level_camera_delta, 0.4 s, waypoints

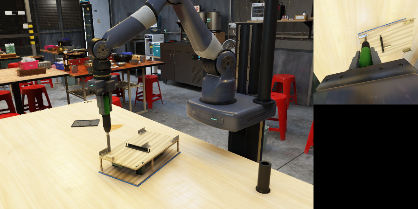R -198 321 1014, 1 100 4, 55 -3 83, 30. Base. Camera 1332, -1 29 96, 100 3 0

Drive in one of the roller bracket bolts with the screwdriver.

R489501478519500495470 B500500500
